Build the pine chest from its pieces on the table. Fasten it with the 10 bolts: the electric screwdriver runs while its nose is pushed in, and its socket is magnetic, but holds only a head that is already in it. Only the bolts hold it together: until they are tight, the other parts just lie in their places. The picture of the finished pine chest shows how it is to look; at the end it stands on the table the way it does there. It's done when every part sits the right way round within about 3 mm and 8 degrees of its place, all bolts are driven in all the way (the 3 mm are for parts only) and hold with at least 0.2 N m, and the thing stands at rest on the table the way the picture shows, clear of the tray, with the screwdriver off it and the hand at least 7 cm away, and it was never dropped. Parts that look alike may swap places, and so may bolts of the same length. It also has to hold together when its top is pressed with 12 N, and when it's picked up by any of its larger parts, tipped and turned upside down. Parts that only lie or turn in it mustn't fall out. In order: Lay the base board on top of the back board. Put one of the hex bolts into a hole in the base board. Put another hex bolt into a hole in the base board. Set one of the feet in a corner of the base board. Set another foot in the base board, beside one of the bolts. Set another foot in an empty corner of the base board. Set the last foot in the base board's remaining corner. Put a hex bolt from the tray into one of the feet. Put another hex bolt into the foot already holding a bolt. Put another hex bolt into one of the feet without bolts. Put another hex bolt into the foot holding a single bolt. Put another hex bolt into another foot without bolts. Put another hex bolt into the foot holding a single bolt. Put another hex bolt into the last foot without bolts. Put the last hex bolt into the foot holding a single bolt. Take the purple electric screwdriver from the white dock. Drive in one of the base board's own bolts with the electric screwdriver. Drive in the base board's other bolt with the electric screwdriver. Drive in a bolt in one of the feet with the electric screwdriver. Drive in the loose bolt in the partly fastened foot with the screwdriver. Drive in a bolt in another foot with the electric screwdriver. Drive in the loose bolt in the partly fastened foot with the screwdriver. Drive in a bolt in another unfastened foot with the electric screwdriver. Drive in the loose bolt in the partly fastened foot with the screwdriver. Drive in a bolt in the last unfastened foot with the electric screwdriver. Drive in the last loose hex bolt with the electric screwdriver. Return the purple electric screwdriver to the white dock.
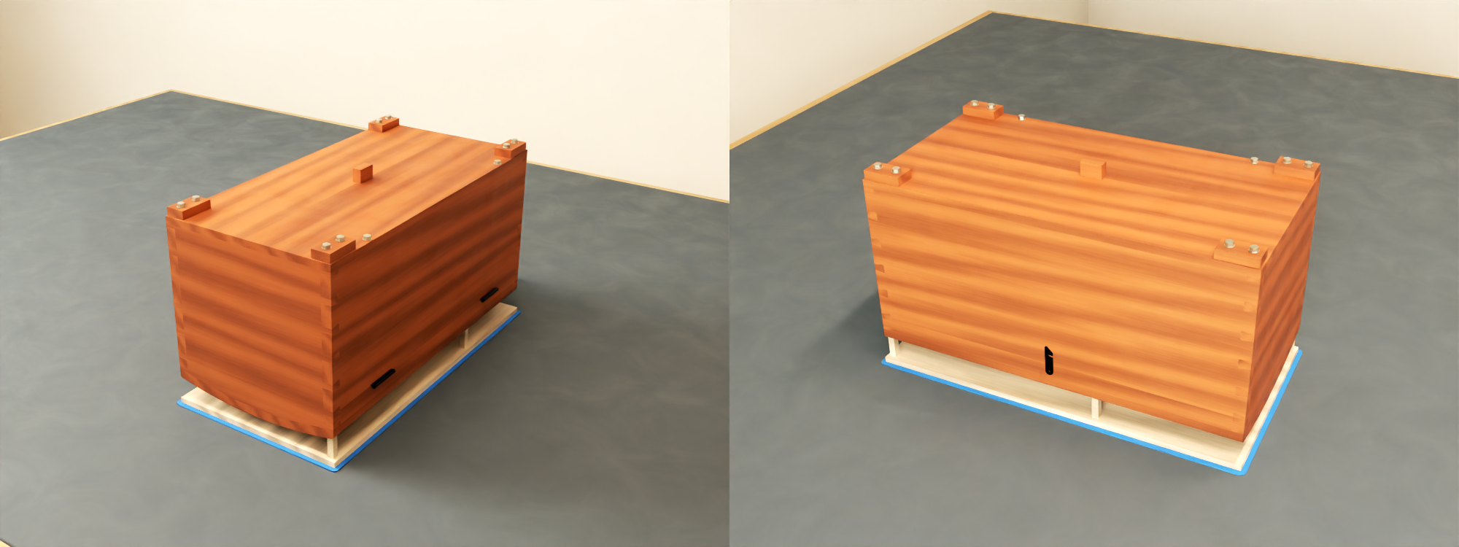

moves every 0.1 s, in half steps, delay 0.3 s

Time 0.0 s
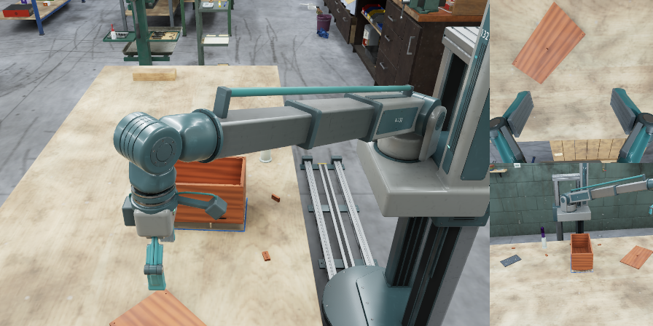C533 R464637382497600497503497400096e480586397

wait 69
R500502500
R499508504500504500500
R498522509500508500500
R497550518500518500500
R495578526500526500500
R496608538498536501500
R496624547498542501500
R499634548498546501500
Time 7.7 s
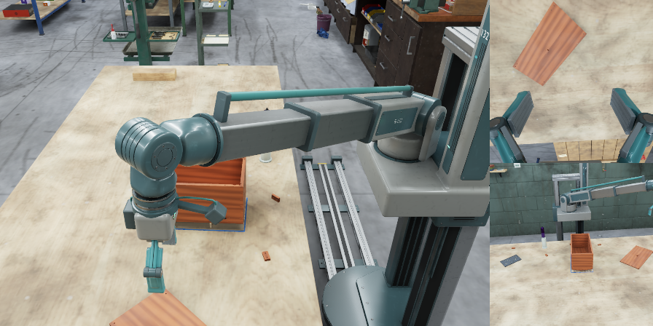C533 R464641383497600497498497400096e480589398

R500638546500548500500
R502640543500550500500
R504642545500550500500
R502640545500550500500
R503638547500548500500
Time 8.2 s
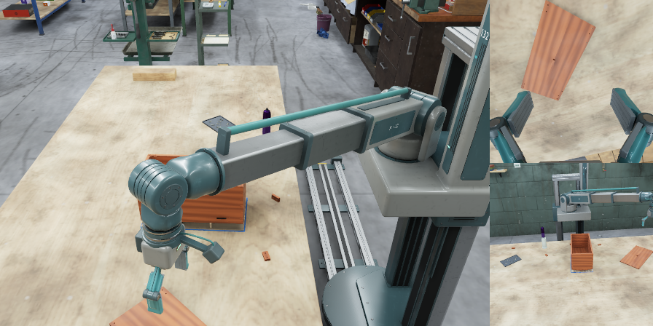C533 R464665391496600498470496405096e481609407

R504628545502546499500
R505614540502540499500
R504584530502530499500
R503554520500520500500
R503530510
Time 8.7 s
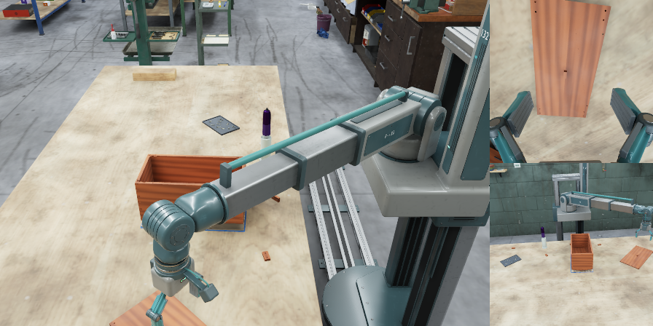C533 R464691399496600499441497419096e482633415

R501516504
R501508502500502500500
hold
hold
R500500500
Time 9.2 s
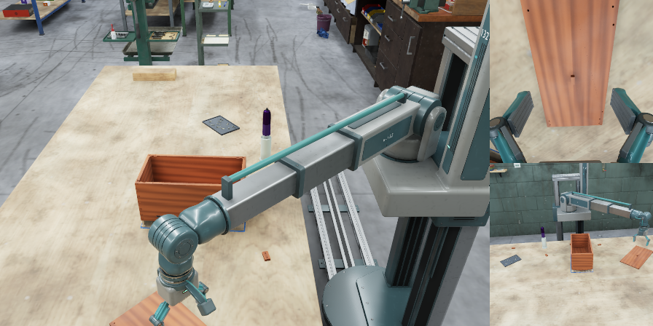C533 R465700402496600499432497426096e483643418

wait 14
R500502500500500500460
R499508502500500500460
R493520504500500500460
R486538510
R479556514
R474570520501500498500
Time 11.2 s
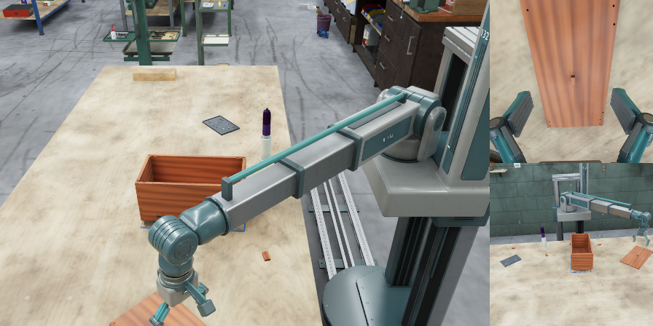C533 R465701402496600500432497427096e483644418

R475576522501500498460
R478574519502500499460
R483566515500500500462
R490554509
R495544504
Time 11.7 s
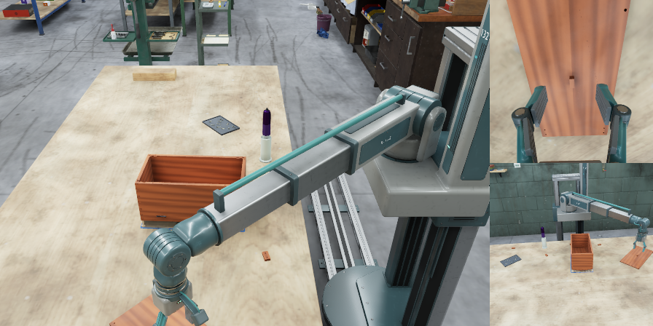C533 R461713405497600500432498427056e479653420

R498530501
R500520500
hold
hold
hold
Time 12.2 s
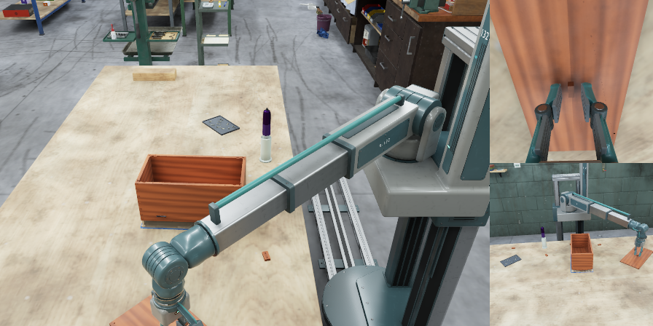C533 R459722407497600500432498427026e477662422

R499500498500500500474
hold
hold
hold
R500500500
hold
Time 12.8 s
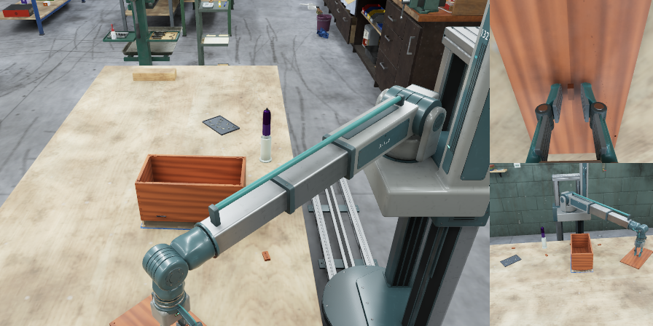C533 R459723407497600500432498427020e477663422

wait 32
R500496500
R500492500
R500480500
R502466499
R502440499
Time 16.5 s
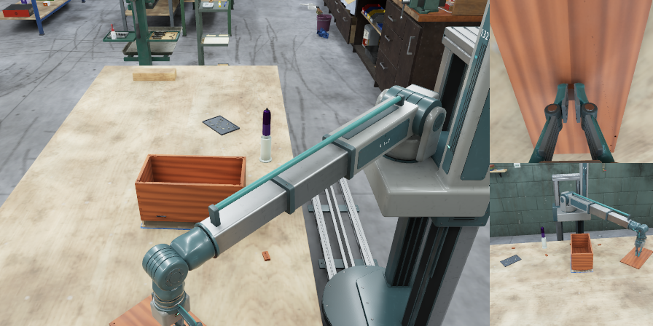C533 R459723407497600500432498427007e477663422

R502418499
R502394499
R502380499
R502370501
R501362504
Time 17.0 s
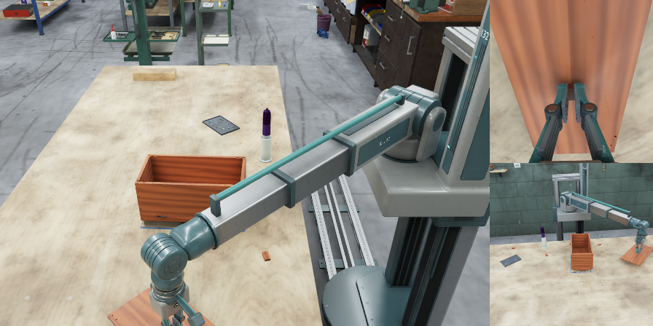C533 R459714407497600500432498427007e477656422

R501362504
R499366504
R501394502
R500426500
R499458498
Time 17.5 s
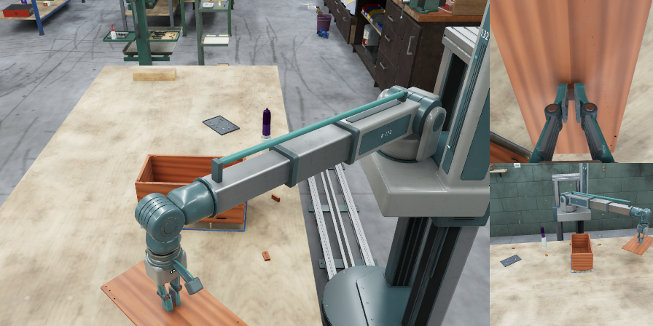C533 R460689407497600500432498427007e477635422

R499476498
R499486498
hold
hold
hold
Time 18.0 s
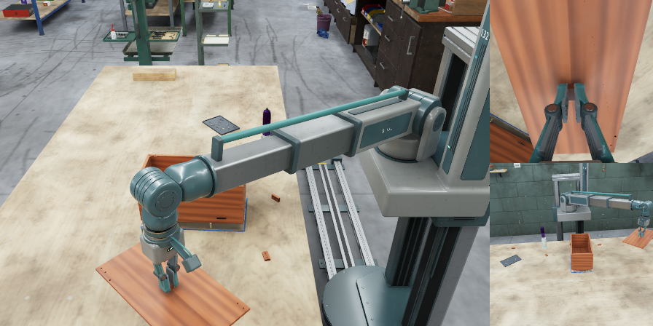C533 R460676407497600500432498427007e477622422

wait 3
B500499500
B500493500
B500485500
B500476500
B500468500
B500460500
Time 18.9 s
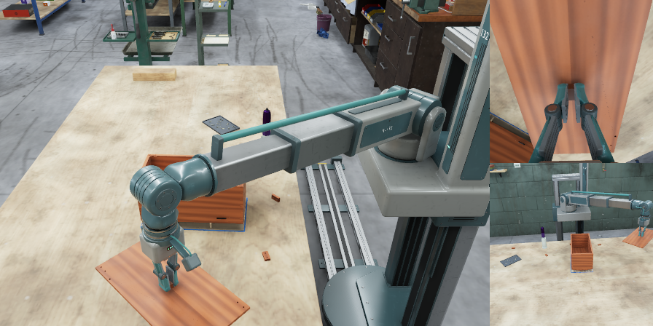C533 R460676408497600500432498427007e477621423

B500453500
B500447500
B500442500
B500437500
B500432500
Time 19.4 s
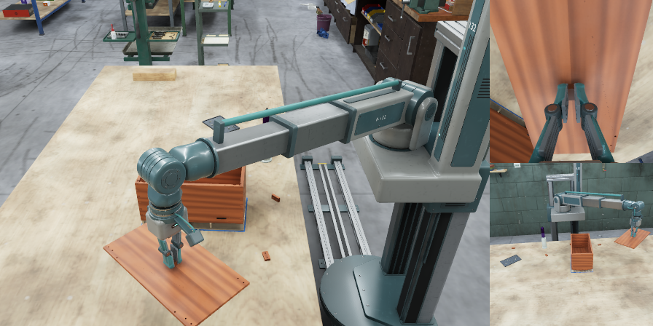C533 R460676425497600500432498427007e477621440

B500429500
B500428500
B500427500
B500427500
B500428500
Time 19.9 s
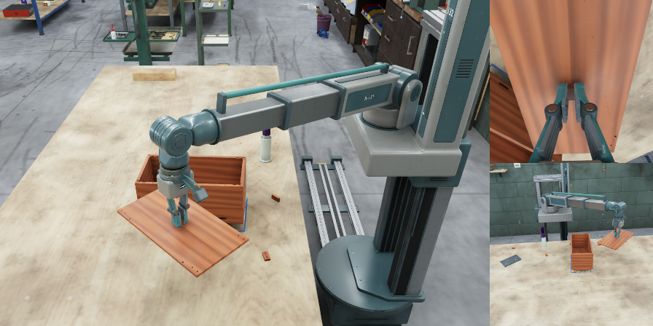C533 R460676459497600500432498427007e478621474

B500430500
B500432500
B500436500
B500442500
B500448500
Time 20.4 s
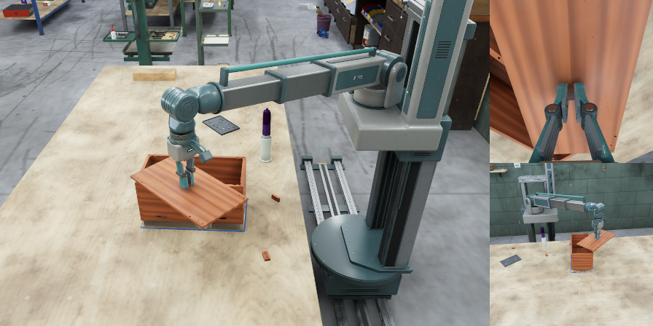C533 R461676497497600500432498427007e478621512

B500454500
B500461500
B500468500
B500476500
B500485500
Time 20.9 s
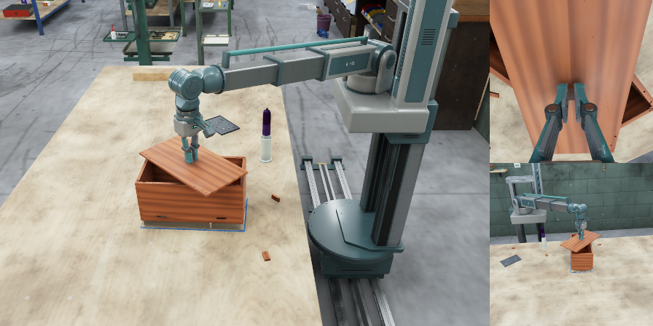C533 R461676527497600500432498427007e479621542

hold
hold
hold
hold
hold
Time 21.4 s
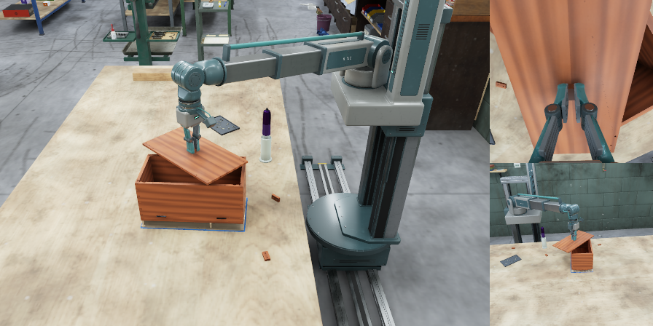C533 R461676538497600500432498427007e479621553

hold
hold
hold
hold
hold
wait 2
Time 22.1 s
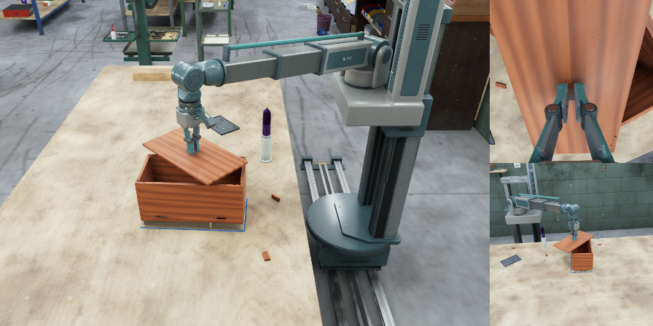C533 R461676538497600500432498427007e479621553

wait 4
R504496501500496500500
R509494504500492500500
R519492507500482500500
R528488511500474500500
R535482515500464500500
R540476518500460500500
R542476517500456500500
R544476517499454498500
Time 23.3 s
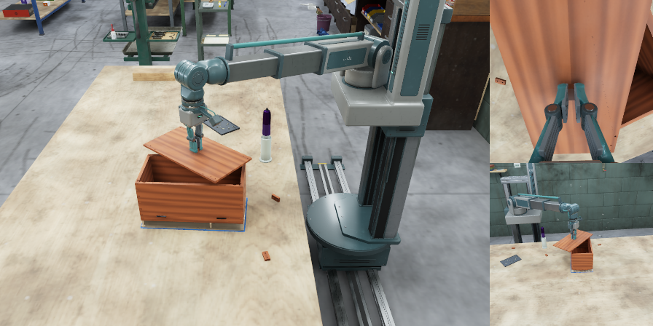C533 R464675539497600500439498421007e481621553

R546476516499452498500
R548476516499452498500
R548478516500454500500
R546478514500456500500
R541480513500460500500
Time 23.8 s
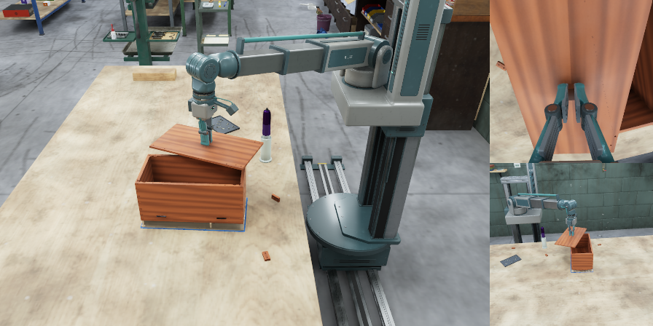C533 R472671542498600499466498406007e489617557

R534482509500468500500
R523488508500476500500
R514494504
hold
hold
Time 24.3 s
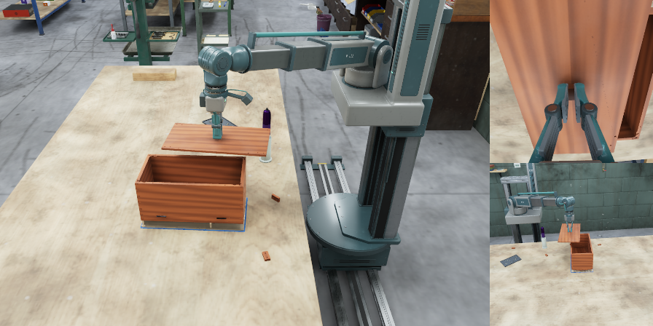C533 R480667545498600499492498400007e497614560

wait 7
R500498500500498500500
hold
hold
hold
hold
hold
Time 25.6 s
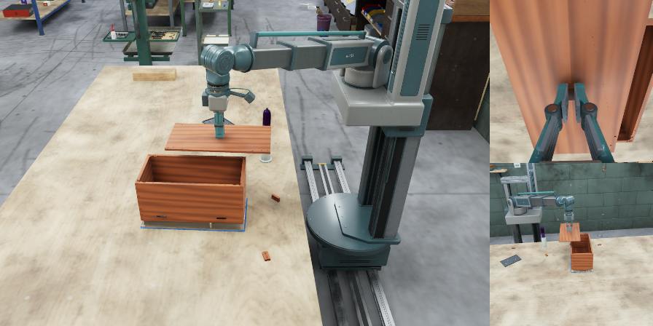C533 R481666545498600499497499400007e498613560

hold
R498500499
R492504494
R478508479
R461516463
R445522445
R434530433
R428534429
R426536427
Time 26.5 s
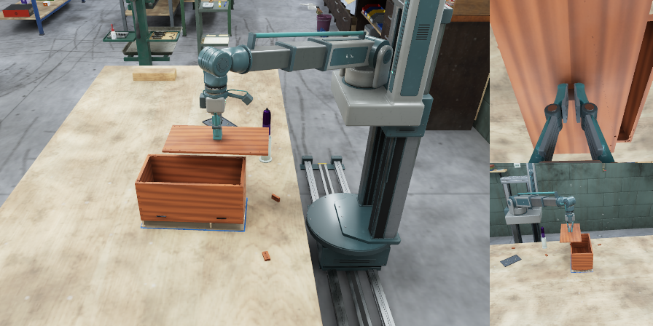C533 R478668543498600499497499400007e496614558

R435538437
R448534448
R466532466
R482528480
R491522490
